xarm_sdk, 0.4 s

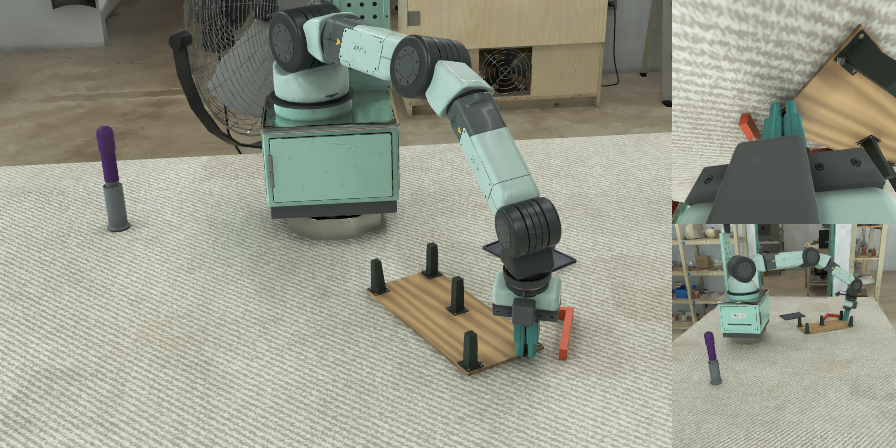R 541 283 22, -17 6 -98, -32 -95 -1, 7. Camera 1819 -7 840, -91 0 -42, 3 100 -4
arm.set_servo_cartesian([541.1, 283.1, 22.0, -179.6, 10.3, -18.9])
arm.set_gripper_position(59)

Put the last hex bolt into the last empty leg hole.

arm.set_servo_cartesian([541.0, 283.0, 22.1, -179.5, 10.2, -18.9])
arm.set_gripper_position(95)
